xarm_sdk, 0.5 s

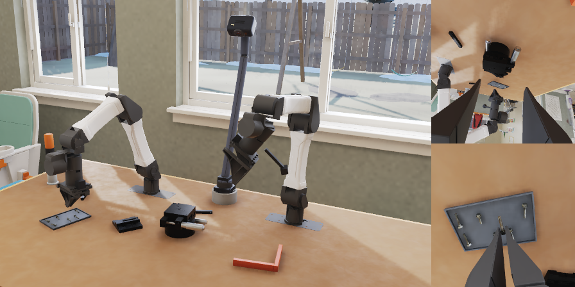R 394 -433 50, 2 -2 -100, -96 30 -2, 8. L 303 176 225, 8 -60 -80, 99 13 1, 64. Camera 1555 667 728, -87 -40 -28, -42 91 2
right.set_servo_cartesian([393.9, -432.6, 50.1, -178.8, -0.8, -107.2])
right.set_gripper_position(93)
left.set_servo_cartesian([302.9, 176.5, 224.7, 179.5, 37.2, 96.9])
left.set_gripper_position(721)

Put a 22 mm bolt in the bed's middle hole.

right.set_servo_cartesian([378.0, -372.0, 73.6, -167.9, 3.5, -111.1])
right.set_gripper_position(49)
